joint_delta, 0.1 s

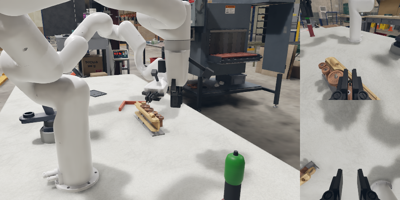R joints 40 -37 -36 145 -23 68 55, 379 -340 979, 1 0 -100, -60 -80 0, 26. L joints -10 45 27 103 48 87 -141, 425 24 878, -65 -75 -15, -75 66 0, 6. Camera 37 -1019 1201, 34 90 -29, 94 -35 -1

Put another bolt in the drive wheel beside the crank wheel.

L502510499496500494495499
